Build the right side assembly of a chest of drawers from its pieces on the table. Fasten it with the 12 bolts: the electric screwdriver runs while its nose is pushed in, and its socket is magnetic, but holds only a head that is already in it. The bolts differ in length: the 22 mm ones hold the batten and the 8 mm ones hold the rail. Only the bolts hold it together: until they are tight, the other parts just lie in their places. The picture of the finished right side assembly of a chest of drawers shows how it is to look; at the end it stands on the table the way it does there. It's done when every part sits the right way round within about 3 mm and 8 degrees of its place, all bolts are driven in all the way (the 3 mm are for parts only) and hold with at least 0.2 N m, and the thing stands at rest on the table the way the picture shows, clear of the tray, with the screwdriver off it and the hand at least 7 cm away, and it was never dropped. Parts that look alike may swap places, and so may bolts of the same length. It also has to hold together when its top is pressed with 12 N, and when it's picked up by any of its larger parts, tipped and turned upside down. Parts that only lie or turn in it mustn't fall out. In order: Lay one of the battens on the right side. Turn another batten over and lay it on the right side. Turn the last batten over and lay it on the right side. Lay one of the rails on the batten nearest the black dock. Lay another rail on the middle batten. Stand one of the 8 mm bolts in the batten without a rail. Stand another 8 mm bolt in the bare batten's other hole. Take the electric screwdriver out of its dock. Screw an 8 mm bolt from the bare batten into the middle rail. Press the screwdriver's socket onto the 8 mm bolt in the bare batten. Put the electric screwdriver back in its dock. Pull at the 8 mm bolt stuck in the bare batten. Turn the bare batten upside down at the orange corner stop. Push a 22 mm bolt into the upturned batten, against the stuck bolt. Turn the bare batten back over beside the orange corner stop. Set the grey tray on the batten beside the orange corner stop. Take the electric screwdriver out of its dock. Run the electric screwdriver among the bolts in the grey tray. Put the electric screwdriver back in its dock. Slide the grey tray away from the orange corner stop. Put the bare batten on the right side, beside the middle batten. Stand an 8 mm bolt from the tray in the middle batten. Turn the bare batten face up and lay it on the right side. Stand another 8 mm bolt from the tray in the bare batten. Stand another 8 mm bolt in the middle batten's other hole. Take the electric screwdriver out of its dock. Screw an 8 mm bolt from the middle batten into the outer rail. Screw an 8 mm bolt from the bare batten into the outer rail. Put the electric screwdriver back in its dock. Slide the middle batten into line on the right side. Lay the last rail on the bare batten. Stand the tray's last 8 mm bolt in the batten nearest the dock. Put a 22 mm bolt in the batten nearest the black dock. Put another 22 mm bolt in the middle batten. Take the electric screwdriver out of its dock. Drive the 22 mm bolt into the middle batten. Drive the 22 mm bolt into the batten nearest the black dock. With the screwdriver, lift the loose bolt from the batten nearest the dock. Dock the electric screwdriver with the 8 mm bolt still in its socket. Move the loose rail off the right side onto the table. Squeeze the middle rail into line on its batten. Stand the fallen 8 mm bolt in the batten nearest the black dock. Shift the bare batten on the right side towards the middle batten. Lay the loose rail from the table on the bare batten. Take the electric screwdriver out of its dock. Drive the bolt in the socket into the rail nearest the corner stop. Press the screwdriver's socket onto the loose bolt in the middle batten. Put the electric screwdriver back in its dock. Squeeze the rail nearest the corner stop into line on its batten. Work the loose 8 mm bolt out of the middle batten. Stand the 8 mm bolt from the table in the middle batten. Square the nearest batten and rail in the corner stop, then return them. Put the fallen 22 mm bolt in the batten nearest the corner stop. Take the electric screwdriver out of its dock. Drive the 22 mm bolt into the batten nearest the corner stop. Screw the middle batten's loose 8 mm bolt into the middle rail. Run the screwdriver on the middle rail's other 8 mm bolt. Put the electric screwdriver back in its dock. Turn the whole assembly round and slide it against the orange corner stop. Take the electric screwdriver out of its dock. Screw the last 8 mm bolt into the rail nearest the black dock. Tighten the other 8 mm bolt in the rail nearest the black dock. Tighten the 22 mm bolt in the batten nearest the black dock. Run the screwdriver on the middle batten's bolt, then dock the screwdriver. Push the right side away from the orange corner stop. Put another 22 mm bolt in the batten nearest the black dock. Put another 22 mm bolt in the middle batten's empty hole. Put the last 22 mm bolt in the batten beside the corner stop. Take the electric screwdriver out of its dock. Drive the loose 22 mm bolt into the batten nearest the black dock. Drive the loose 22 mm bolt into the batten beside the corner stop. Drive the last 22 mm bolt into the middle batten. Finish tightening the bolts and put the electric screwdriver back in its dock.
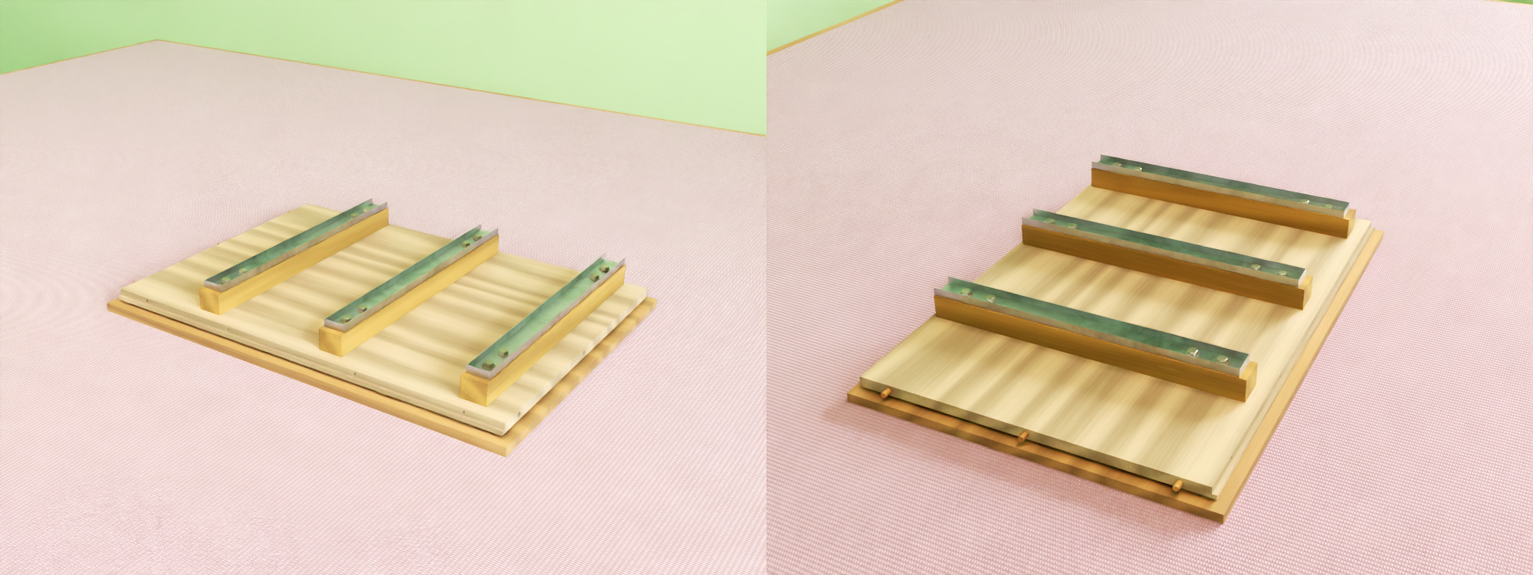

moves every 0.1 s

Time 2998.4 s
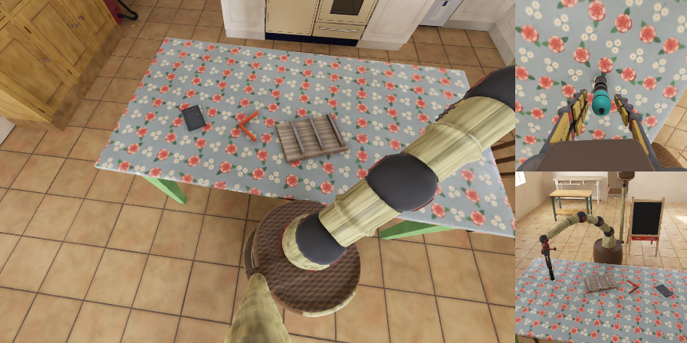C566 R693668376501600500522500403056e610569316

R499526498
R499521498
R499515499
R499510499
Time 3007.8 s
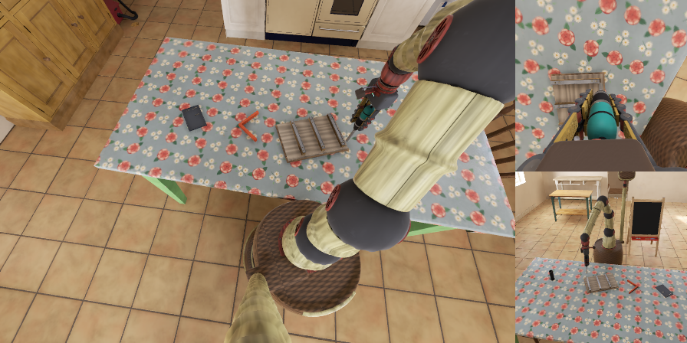C566 R600663375501600500523499403034e559536298

R453506499
R460508499
R469508500
R480507499
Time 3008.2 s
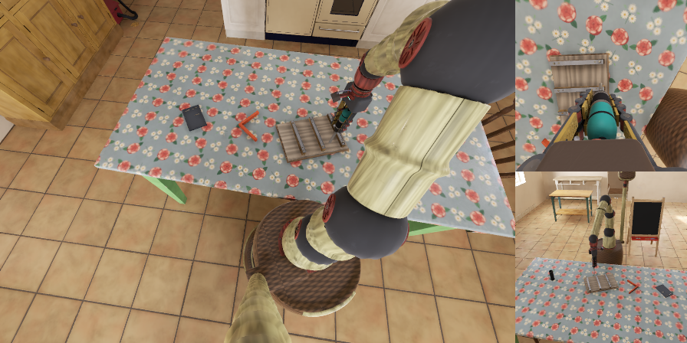C566 R583667375501600500523499403034e554535298

R490505499500500501500
R496503499
hold
hold
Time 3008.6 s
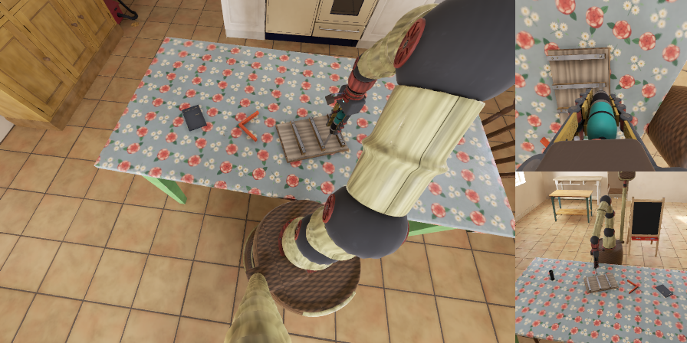C566 R580670375500600499523499403034e553535299

R499497498
hold
hold
hold
hold
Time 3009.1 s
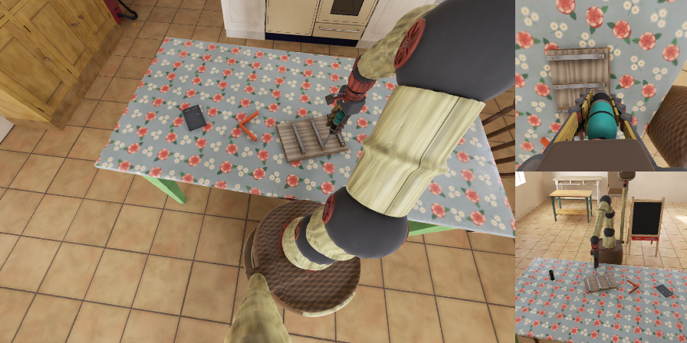C566 R580670375500600499523499403034e553535298

R500497499
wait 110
R499498498
R498498498
R497499497
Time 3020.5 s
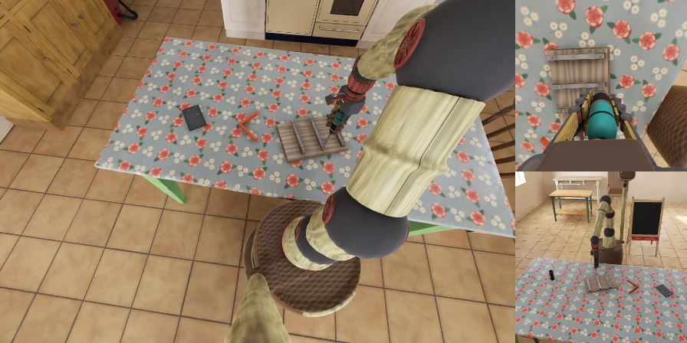C566 R579670375500600499523500403034e553535298

R496499496
R496500496
R497500497
R498500498
